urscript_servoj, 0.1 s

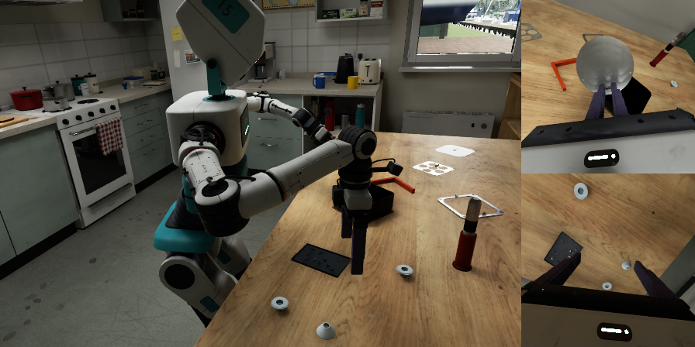R joints 81 72 -68 105 -89 103 32, 420 -392 162, 1 0 -100, 0 -100 0, 128. L joints 68 72 -78 130 42 -44 76, 520 193 153, 73 -37 -58, -15 -91 39, 15. Torso joints 294. Base. Camera 283 -1089 650, -8 92 -39, 100 7 -5
servoj([1.4223, 1.2621, -1.1951, 1.8317, -1.5572, 1.8030, 0.5598]) # right
rq_move(0) # right
servoj([1.1803, 1.2601, -1.3542, 2.2768, 0.7327, -0.7623, 1.3341]) # left
rq_move(225) # left
set_torso([0.294])
set_base([0.000, 0.000, 0.0000])

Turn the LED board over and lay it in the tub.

servoj([1.4225, 1.2650, -1.1996, 1.8348, -1.5567, 1.7980, 0.5603]) # right
servoj([1.2917, 1.2204, -1.4583, 2.2805, 0.7287, -0.7889, 1.3211]) # left
rq_move(255) # left
set_torso([0.296])
set_base([0.000, 0.000, 0.0002])
